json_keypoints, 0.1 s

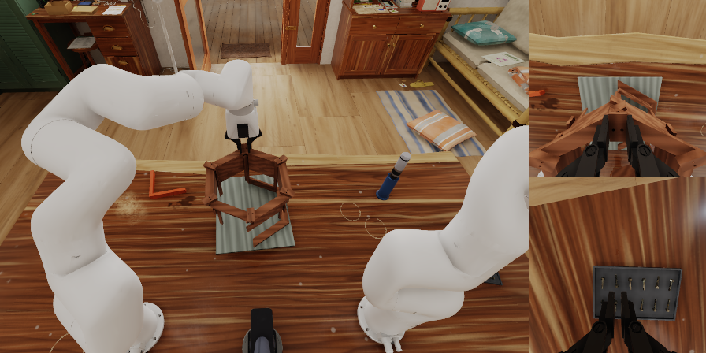R 246 -700 63, -4 -19 -98, -98 18 1, 8. L 560 42 200, 1 -1 -100, 8 -100 1, 21. Camera -83 -3 804, 64 -2 -77, -4 -100 0
{"right": {"points": [250.8, -677.5, 180.8, 259.6, -702.7, 63.0, 232.0, -697.7, 63.2]}, "left": {"points": [558.8, 43.1, 319.8, 561.1, 22.0, 199.9, 558.0, 62.9, 199.6]}}

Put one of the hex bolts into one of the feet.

{"right": {"points": [248.7, -690.3, 172.8, 258.6, -715.3, 55.0, 229.9, -710.9, 55.2]}, "left": {"points": [559.0, 43.8, 319.7, 560.5, 33.3, 199.8, 559.0, 53.4, 199.7]}}
